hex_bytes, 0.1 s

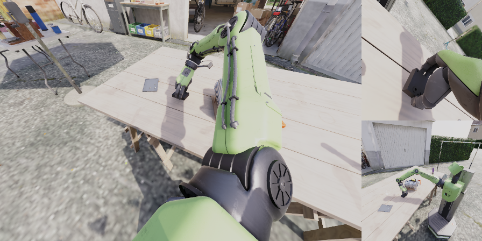R 6 413 537, -20 98 4, -50 -7 -87, 53, tips 15 13 124, 24 80 125, 6 80 125, -10 43 56. Base. Head -48 50. Camera 477, 0 77 64, 100 0 0

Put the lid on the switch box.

8008008008008008009AC800800800800800800800800800800800800800800800800800
